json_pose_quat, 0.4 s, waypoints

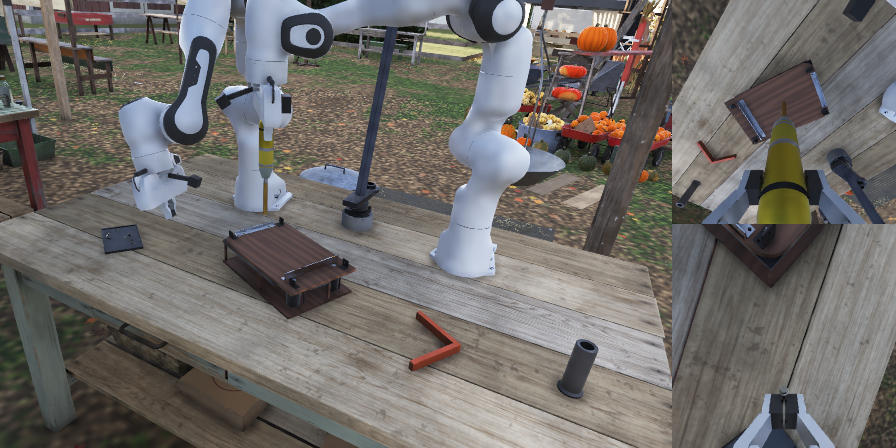R 477 -325 129, 1 34 -94, 94 31 12, 2. L 416 -73 376, 0 1 -100, -74 -67 0, 34. Camera 1263 511 648, -82 -38 -43, -45 89 8
{"right": {"position": [0.477, -0.325, 0.129], "rotation": [0.096, -0.568, -0.805, -0.142], "gripper": 0.002}, "left": {"position": [0.416, -0.073, 0.376], "rotation": [0.004, -0.914, 0.406, 0.003], "gripper": 0.034}}

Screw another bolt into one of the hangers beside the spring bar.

{"right": {"position": [0.462, -0.237, 0.147], "rotation": [0.213, -0.615, -0.716, -0.252], "gripper": 0.000}, "left": {"position": [0.432, -0.031, 0.393], "rotation": [0.004, -0.912, 0.410, 0.003], "gripper": 0.000}}
